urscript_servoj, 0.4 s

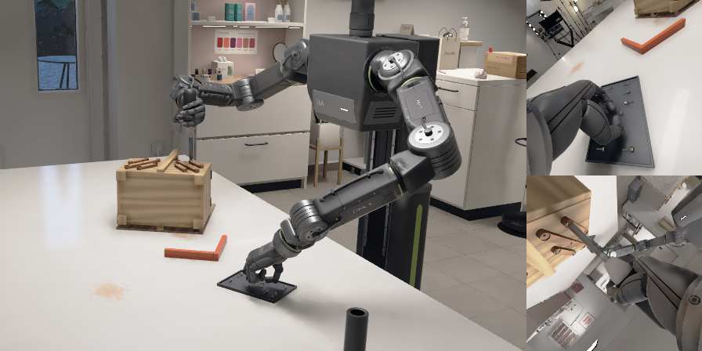R joints 14 61 -16 113 -52 52 22, 482 -185 285, 79 60 -15, -62 77 -17, 0, tips 14 40 102, 19 45 104, 4 29 98, -11 39 103, -23 38 90. L joints 43 62 -75 85 104 -30 -32, 480 287 12, -13 -18 -97, -81 59 0, 3, tips 15 -28 90, 15 -51 92, 6 -37 63, -8 -34 55, -18 -33 50. Torso joints 747. Base. Camera 1152 1484 622, -47 -84 -26, -88 48 4
servoj([0.2426, 1.0701, -0.2808, 1.9732, -0.9060, 0.8997, 0.3810]) # right
rq_move(255) # right
set_thumb([0.014, 0.040, 0.102]) # right
set_index([0.019, 0.045, 0.104]) # right
set_middle([0.004, 0.029, 0.098]) # right
set_ring([-0.011, 0.039, 0.103]) # right
set_little([-0.023, 0.038, 0.090]) # right
servoj([0.7527, 1.0845, -1.3113, 1.4857, 1.8216, -0.5316, -0.5510]) # left
rq_move(245) # left
set_thumb([0.015, -0.028, 0.090]) # left
set_index([0.015, -0.051, 0.092]) # left
set_middle([0.006, -0.037, 0.063]) # left
set_ring([-0.008, -0.034, 0.055]) # left
set_little([-0.018, -0.033, 0.050]) # left
set_torso([0.747])
set_base([0.000, 0.000, 0.0000])

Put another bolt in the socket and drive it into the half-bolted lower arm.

servoj([0.2455, 1.0732, -0.2827, 1.9750, -0.9072, 0.8997, 0.3873]) # right
set_thumb([0.017, 0.056, 0.094]) # right
set_index([0.016, 0.029, 0.096]) # right
set_middle([0.004, 0.028, 0.098]) # right
set_little([-0.022, 0.037, 0.090]) # right
servoj([0.7415, 1.0722, -1.3075, 1.4673, 1.8303, -0.5267, -0.5699]) # left
rq_move(246) # left
set_little([-0.017, -0.033, 0.050]) # left
